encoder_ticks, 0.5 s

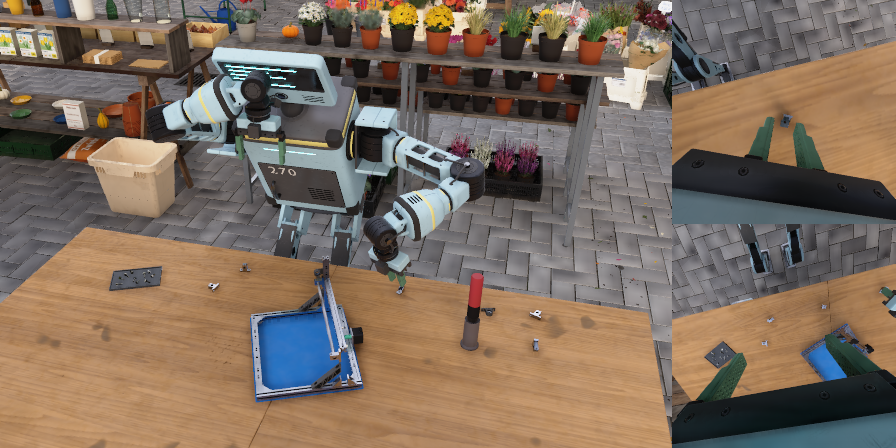R joints 143 11 -66 99 -62 112 -82, 365 -11 382, 0 -1 -100, 0 100 -1, 110. L joints 120 68 -103 114 90 -98 19, 386 389 51, -31 19 -93, 47 88 2, 28. Torso joints 354. Base. Camera 1898 658 1190, -81 -24 -53, -28 96 -2
3672,2176,1298,3172,1338,3328,1113,110,3409,2818,876,3345,3073,930,2268,28,354,0,0,2048

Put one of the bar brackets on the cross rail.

3672,2175,1298,3172,1338,3328,1113,110,3400,2824,874,3332,3070,935,2239,28,354,0,0,2048
